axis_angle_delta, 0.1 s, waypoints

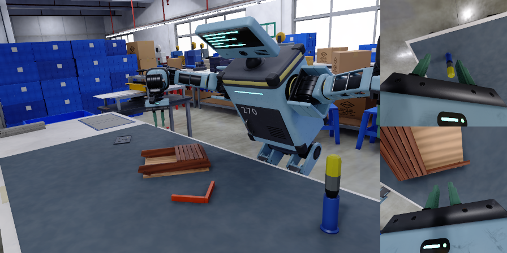R 488 -289 174, -1 -1 -100, 86 -51 0, 22. L 445 668 310, 0 0 -100, 89 -46 0, 61. Base. Camera 1133 873 513, -56 -79 -27, -80 59 -8

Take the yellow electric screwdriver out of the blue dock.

right position: 0.0 0.0 0.0; rotation: 0.99 0.12 -0.12 0.1
left position: 0.0 -0.2 0.1; rotation: -0.26 0.39 0.88 0.3
base: 0.1 -2.7 -0.1
